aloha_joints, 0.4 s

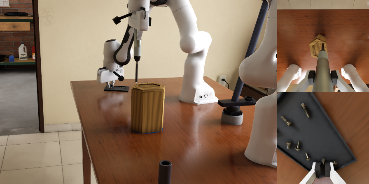R joints -48 31 11 132 -17 18 34, 480 -654 16, 0 0 -100, 83 56 0, 8. L joints -55 -8 93 105 8 74 36, 478 -23 413, 1 0 -100, 0 -100 0, 31. Camera 859 1435 626, -25 -92 -29, -97 25 3
[-0.952, -0.147, 1.627, 1.841, 0.141, 1.288, 0.633, 0.39, -0.838, 0.541, 0.188, 2.302, -0.297, 0.321, 0.588, 0.11]

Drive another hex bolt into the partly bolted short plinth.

[-0.961, -0.151, 1.636, 1.844, 0.146, 1.283, 0.630, 0.27, -0.838, 0.541, 0.188, 2.302, -0.297, 0.321, 0.588, 0.12]
